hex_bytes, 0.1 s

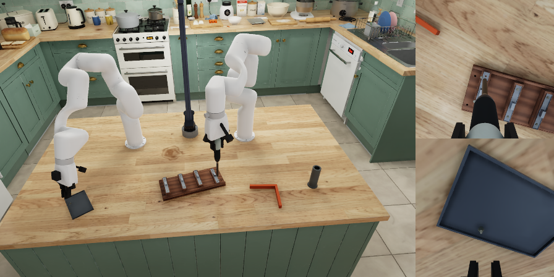R -673 947 889, -13 94 -32, 89 -3 -46, 11. L 18 768 993, 2 100 -2, -84 1 -55, 34. Camera 1028, -2 60 80, 100 3 0

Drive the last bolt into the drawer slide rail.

8297FC870800800801E057F8804811800800801FF7
